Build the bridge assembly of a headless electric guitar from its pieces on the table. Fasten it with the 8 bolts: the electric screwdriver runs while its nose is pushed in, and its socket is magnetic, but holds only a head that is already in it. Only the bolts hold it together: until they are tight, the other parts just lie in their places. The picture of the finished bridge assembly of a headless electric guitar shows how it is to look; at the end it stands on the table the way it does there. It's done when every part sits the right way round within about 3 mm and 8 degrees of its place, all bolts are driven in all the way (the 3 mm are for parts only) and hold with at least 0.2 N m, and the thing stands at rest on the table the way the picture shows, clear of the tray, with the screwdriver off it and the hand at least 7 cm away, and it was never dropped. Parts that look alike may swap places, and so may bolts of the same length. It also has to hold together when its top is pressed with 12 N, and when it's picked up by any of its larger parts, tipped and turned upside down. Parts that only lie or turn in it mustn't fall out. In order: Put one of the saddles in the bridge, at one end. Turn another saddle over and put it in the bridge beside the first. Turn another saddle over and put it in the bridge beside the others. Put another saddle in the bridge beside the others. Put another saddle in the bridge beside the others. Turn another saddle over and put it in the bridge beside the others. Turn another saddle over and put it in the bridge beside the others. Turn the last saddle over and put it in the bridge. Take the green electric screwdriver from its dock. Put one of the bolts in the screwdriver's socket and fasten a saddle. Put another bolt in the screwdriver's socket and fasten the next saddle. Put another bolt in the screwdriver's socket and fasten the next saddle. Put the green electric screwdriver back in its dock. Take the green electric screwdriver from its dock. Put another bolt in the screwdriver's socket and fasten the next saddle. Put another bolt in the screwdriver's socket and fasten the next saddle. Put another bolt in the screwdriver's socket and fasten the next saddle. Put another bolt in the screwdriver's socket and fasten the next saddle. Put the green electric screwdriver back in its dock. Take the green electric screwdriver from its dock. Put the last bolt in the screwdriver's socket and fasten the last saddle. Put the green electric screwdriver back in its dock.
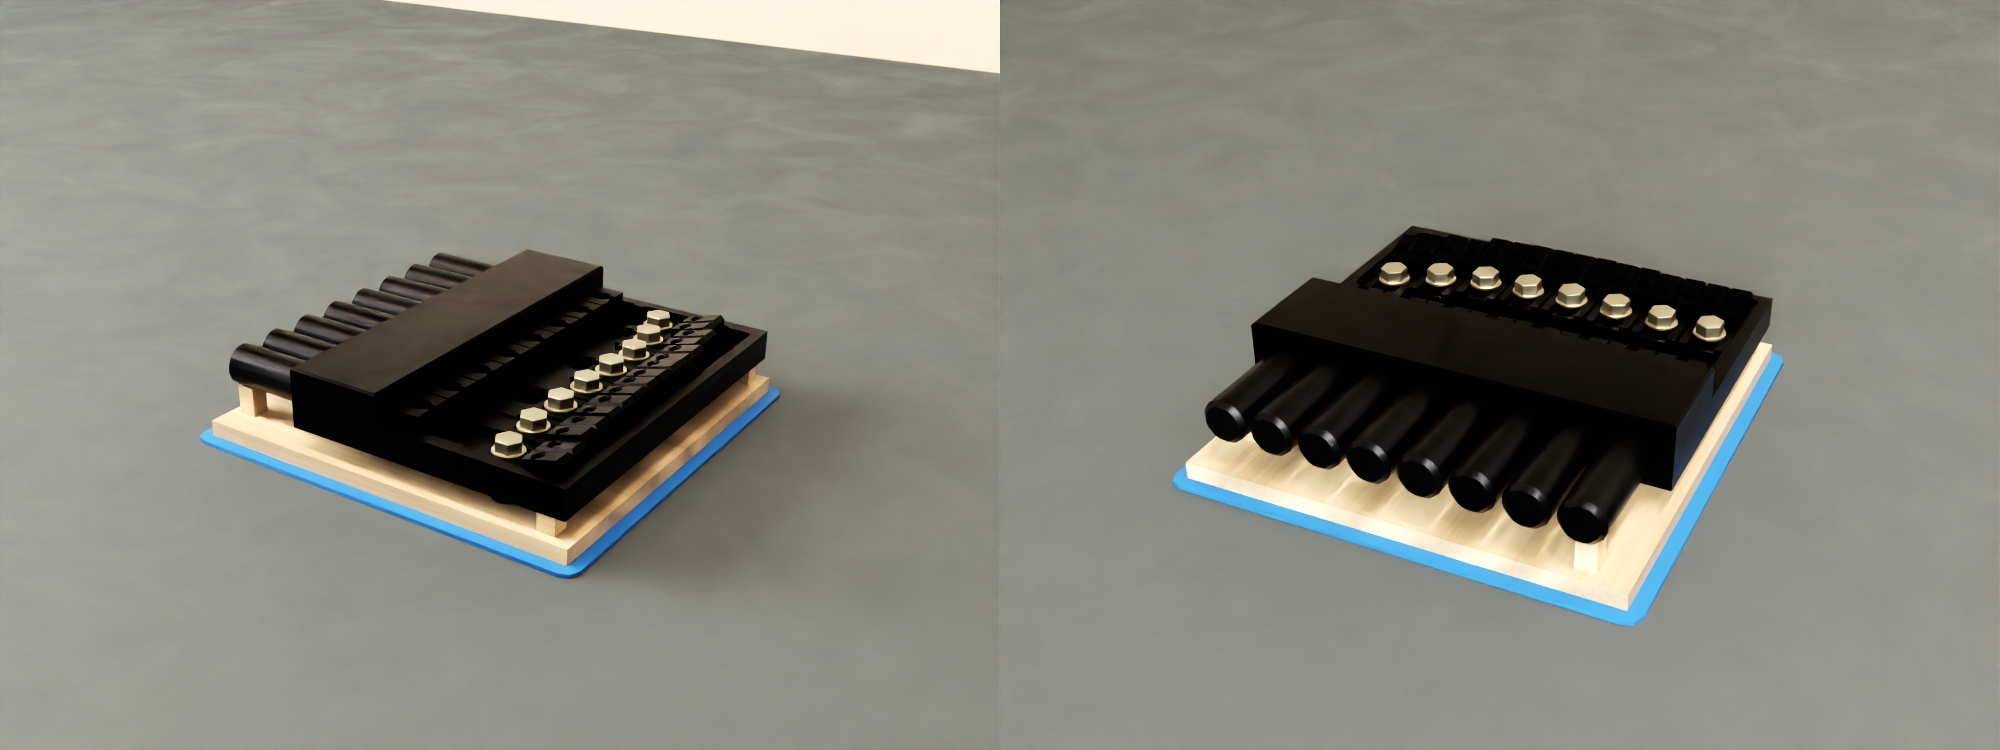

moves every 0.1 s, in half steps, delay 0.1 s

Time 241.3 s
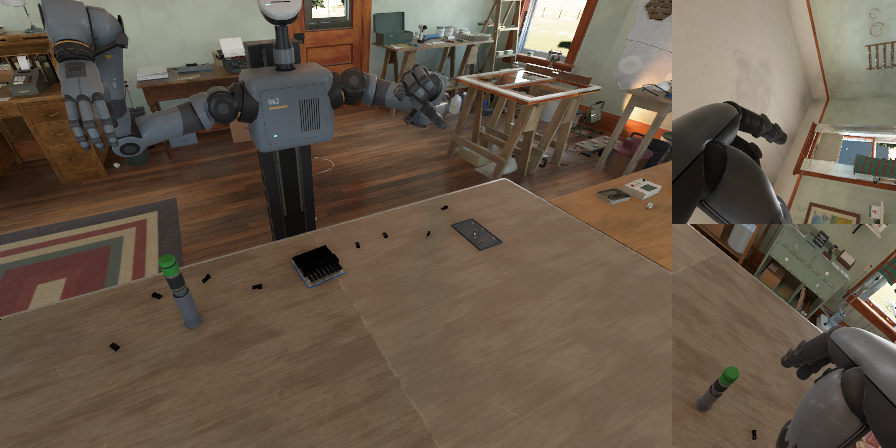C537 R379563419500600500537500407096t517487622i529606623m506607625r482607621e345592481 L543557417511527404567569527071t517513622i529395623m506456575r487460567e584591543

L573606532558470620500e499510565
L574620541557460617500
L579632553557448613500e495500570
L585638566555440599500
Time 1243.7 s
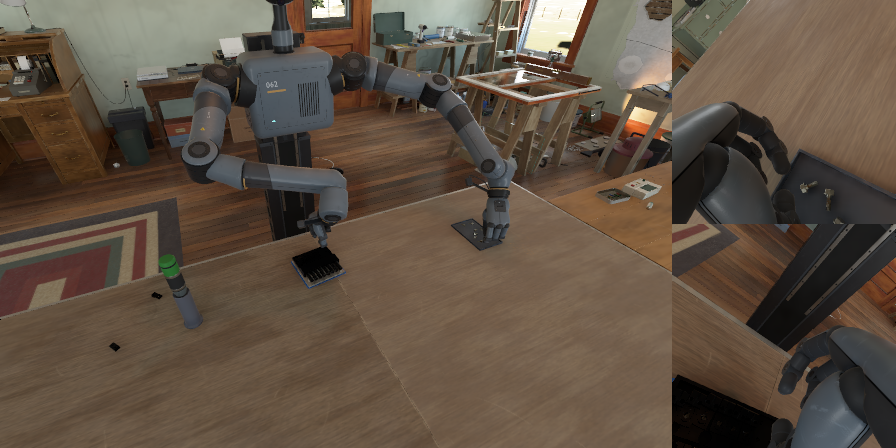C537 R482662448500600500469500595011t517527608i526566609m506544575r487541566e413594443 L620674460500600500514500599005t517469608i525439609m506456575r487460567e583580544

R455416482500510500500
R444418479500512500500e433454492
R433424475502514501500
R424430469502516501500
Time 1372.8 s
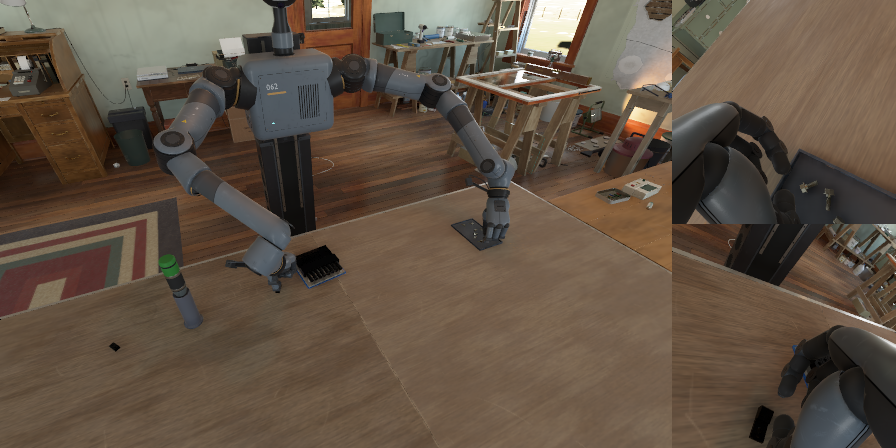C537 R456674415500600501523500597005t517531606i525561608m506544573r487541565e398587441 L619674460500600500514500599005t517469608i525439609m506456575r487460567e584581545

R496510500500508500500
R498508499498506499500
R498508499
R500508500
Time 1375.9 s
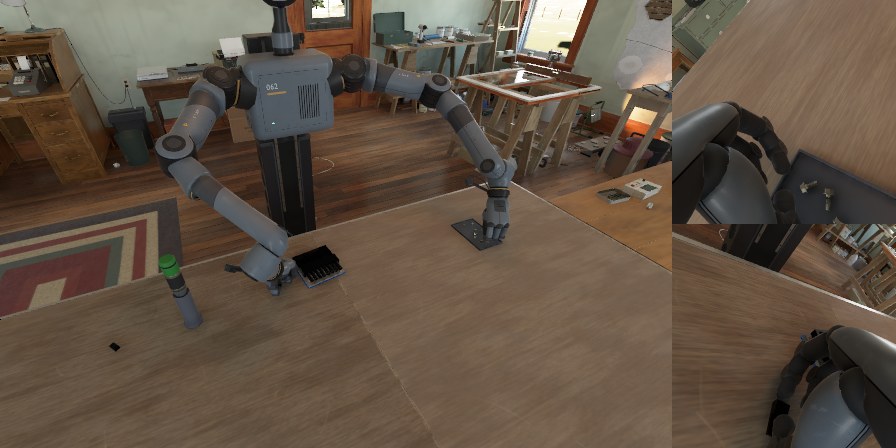C537 R456679415500600500528500596004t517531608i525560609m506544575r487541567e398589442 L619674460500600500514500599005t517469608i525439609m506456575r487460567e584581545

Rt500502500i499495500
Rt500502500i500500499
Rt500503500i500501499
Rt501500500i500498499
Rt501502499i500494498m500500498r500500498
Rm500500497r500500497
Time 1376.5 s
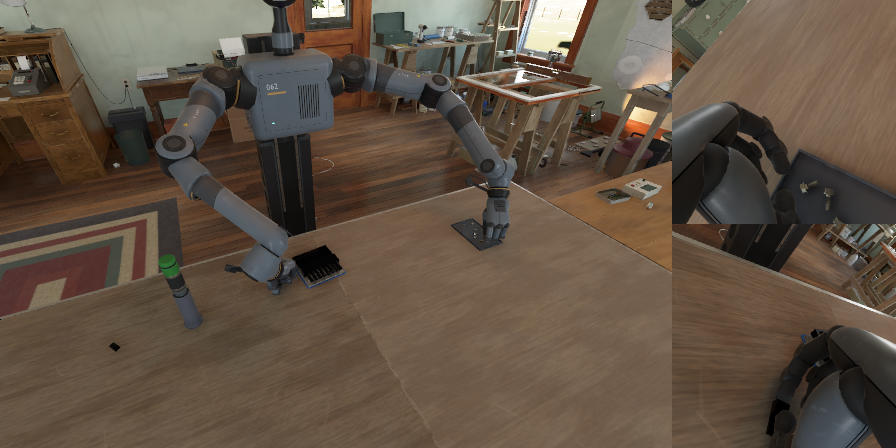C537 R456679415500600500528500596000t517534607i525558609m506544575r487541567e398589442 L619674460500600500514500599005t517469608i525439609m506456575r487460567e584581545

hold
Rt501503498m500500497r500500497
Rm500500497r500500497
Rm500500497
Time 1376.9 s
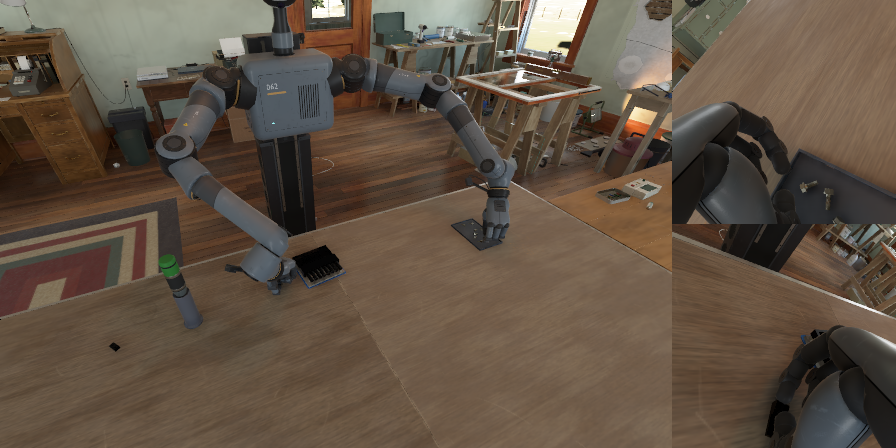C537 R456679415500600500528500596000t517533607i525556609m506544571r487541563e398589442 L619674460500600500514500599005t517469608i525439609m506456575r487460567e584581545

Rt501505499i500495498m500500497r500501498
Rt501506498m500500497r500501498
Ri499494497m500500497r500501498
Rt501507497i499493496m500500497r500501497
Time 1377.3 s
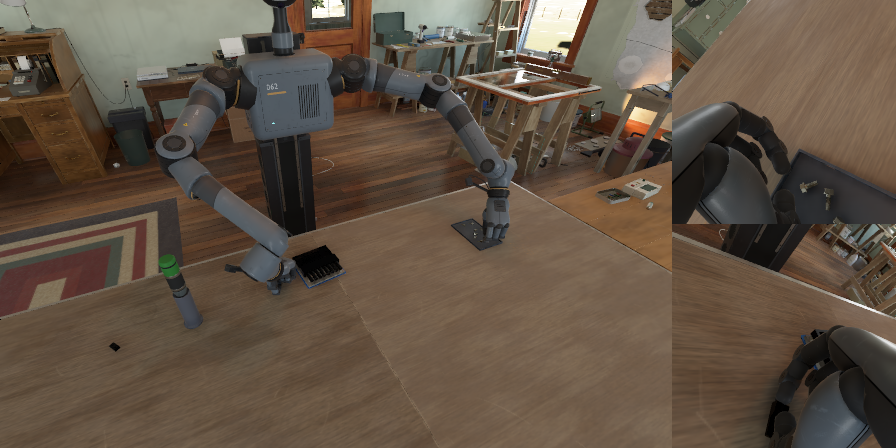C537 R456679415500600500528500596000t517533607i525555609m506544567r487542560e398589442 L619674460500600500514500599005t517469608i525439609m506456575r487460567e584581545

R500498500
R500492500m500501498r500501498
R500486500
R500480500t502508497r500500499
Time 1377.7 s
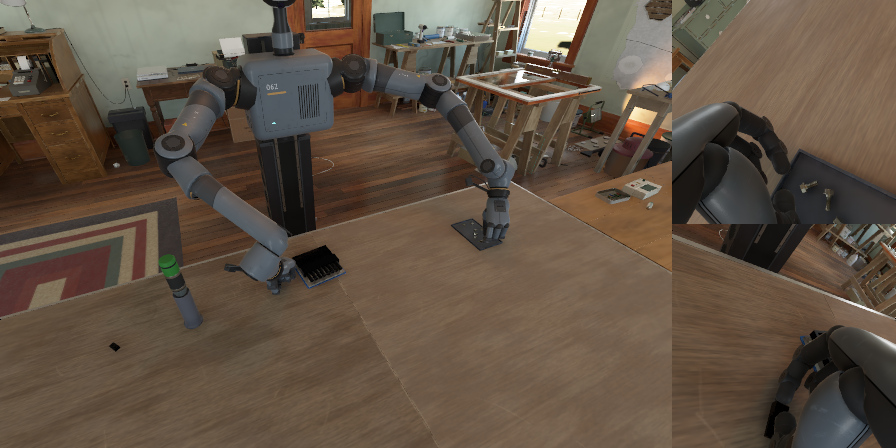C537 R456678415500600500528500596000t517533607i525555609m506545565r486543558e398589442 L619674460500600500514500599005t517469608i525439609m506456575r487460567e584581545

R500476500m500500499
R500472500r500500499
R500478500
hold
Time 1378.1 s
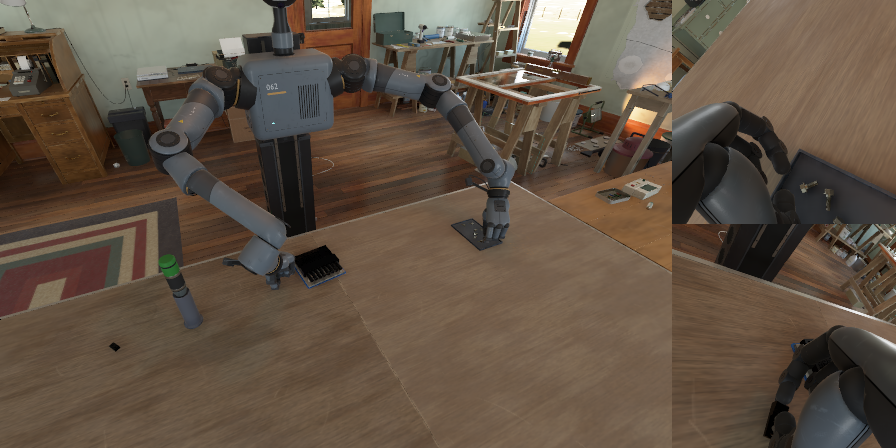C537 R456673415500600500528500596000t517533608i525555609m506545564r486543557e395587442 L619674460500600500514500599005t517469608i525439609m506456575r487460567e584581545

R500498500
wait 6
Rt502508496
hold
hold
hold
Ri500493497
hold
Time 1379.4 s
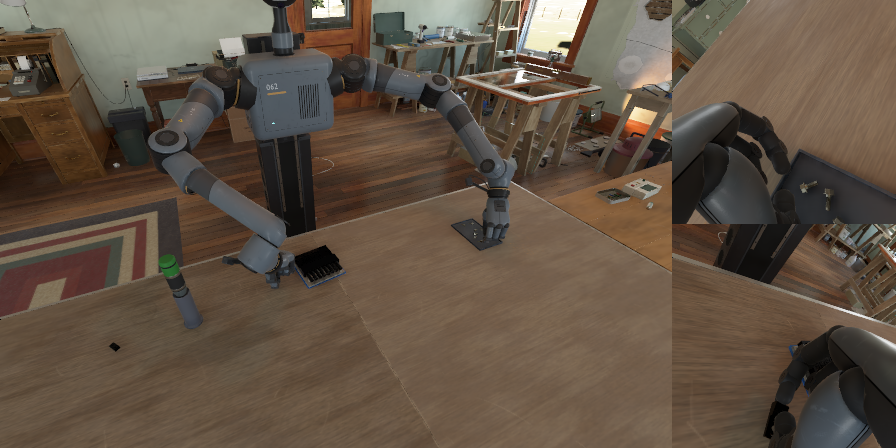C537 R456672415500600500528500596000t517533608i525555609m506545563r486543556e395586442 L619674460500600500514500599005t517469608i525439609m506456575r487460567e584581545

hold
hold
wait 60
R501492503
R505470509500496500500
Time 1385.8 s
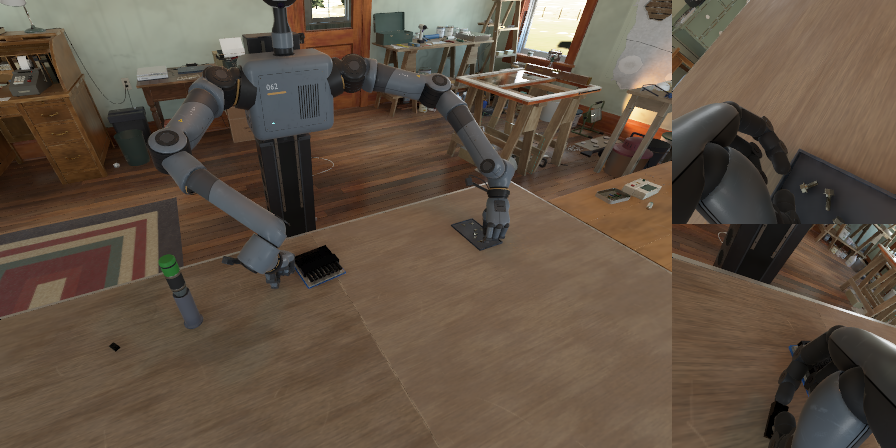C537 R456672415500600500528500596000t517533608i525555610m506545563r486543556e395586442 L619674460500600500514500599005t517469608i525439609m506456575r487460567e584581545

R517450521500490500500
R535444544500478500500
R551454562502470501500e519478491
R559476570502466501500
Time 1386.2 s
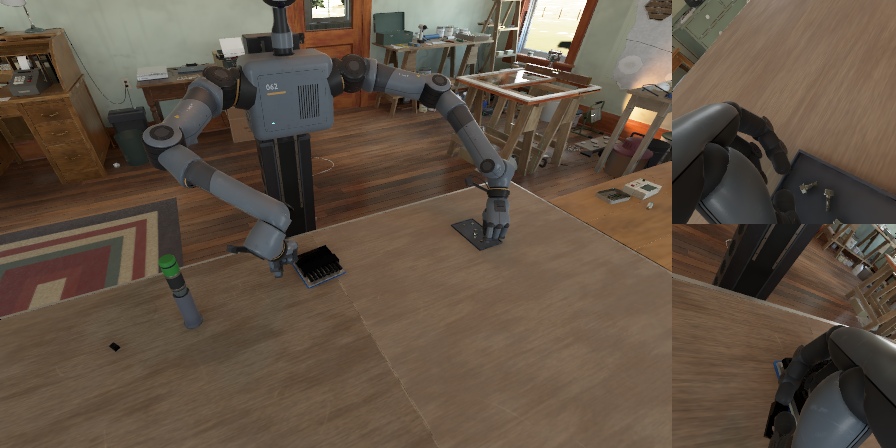C537 R459663419500600500520500598000t517533608i525555610m506545563r486543556e394582441 L619674460500600500514500599005t517469608i525439609m506456575r487460567e584581545

R561494571500464500500
R562500573500462500500
R560502572502462501500e559508495
R557508573502464501500
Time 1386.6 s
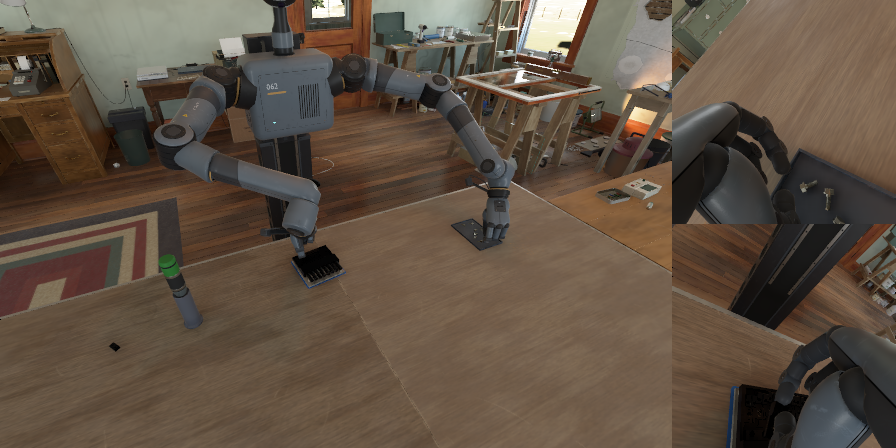C537 R472660434500600500493500600000t517533608i525555610m506545563r486543556e402582439 L619674460500600500514500599005t517469608i525439609m506456575r487460567e584581545

R551514567500468500500
R540524553500474500500
R526530536501482498500
R511532516
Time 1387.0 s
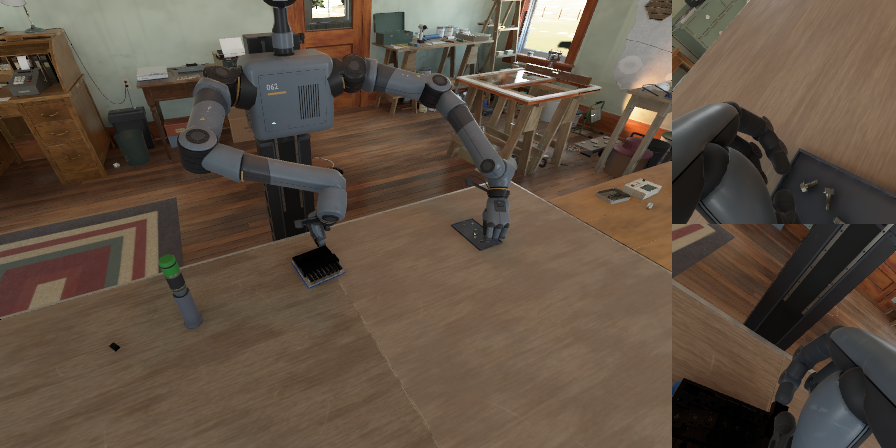C537 R483664448499600500470500595000t517533608i525555610m506545563r486543556e415586440 L620674460500600500514500599005t517469608i525439609m506456575r487460567e584581545

R501530503
R499524497
R501514498
hold
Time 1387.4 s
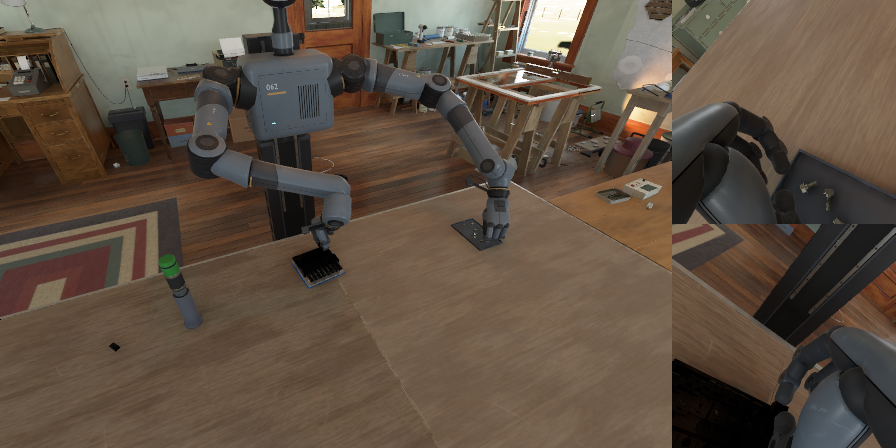C537 R484670450500600500466499594000t517533608i525555610m506545563r486543556e418589441 L619674460500600500514500599005t517469608i525439609m506456575r487460567e584581545

hold
R500500500t502508495
hold
hold
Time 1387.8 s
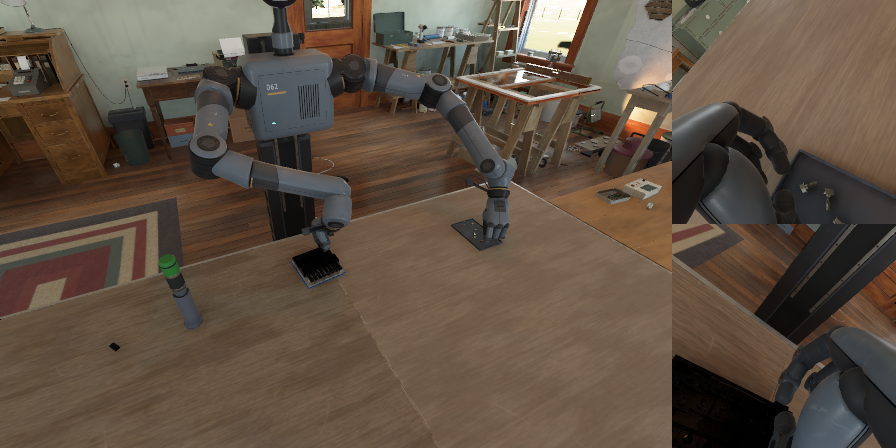C537 R485671450500600500466500594000t517534608i525555610m506545563r486543556e418590441 L619674460500600500514500599005t517469608i525439609m506456575r487460567e584581545

hold
Rt502508496
hold
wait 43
R497502501499498502500
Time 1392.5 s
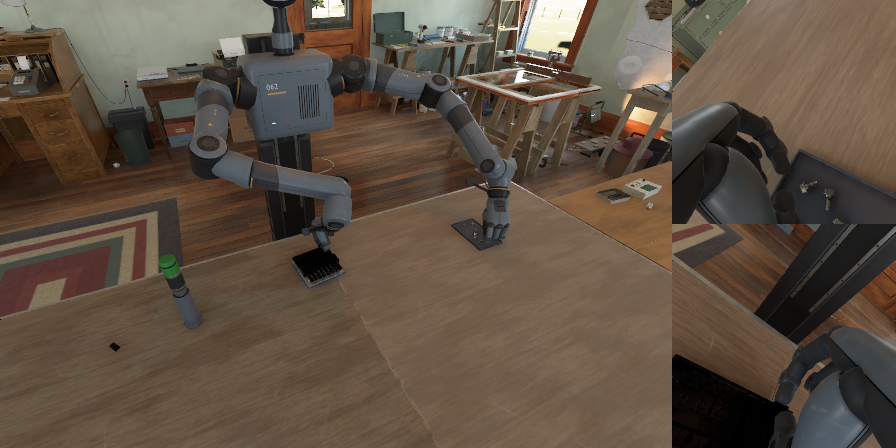C537 R485671450500600500466500594000t517533607i525555610m506545563r486543556e418590441 L619674460500600500514500599005t517469608i525439609m506456575r487460567e584581545

R497504501
R500504500500498500500
R501504498
R500504500
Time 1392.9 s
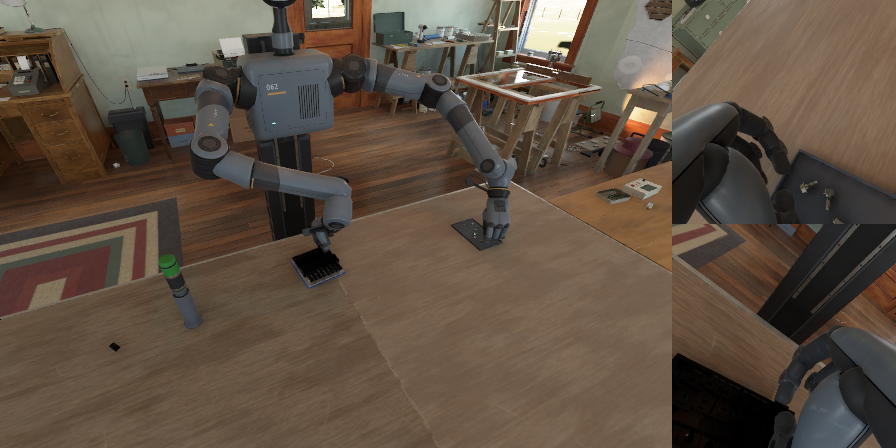C537 R484671450499600500465500594000t517533607i525555610m506545563r486543556e419590442 L619674460500600500514500599005t517469608i525439609m506456575r487460567e584581545

R499504502
R499504502
R500506500e503496499
R500506500
